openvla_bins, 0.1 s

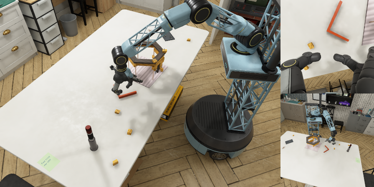R -102 -24 1405, 3 65 76, 71 -55 44, 36, tips 0 -31 158, 30 124 157, 0 28 160, -30 123 159. Base. Camera 1154, 0 -68 -73

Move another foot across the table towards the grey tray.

126 130 125 128 119 119 60 128 128 128 128 128 128 128 128 128 128 128 128 128 128 128
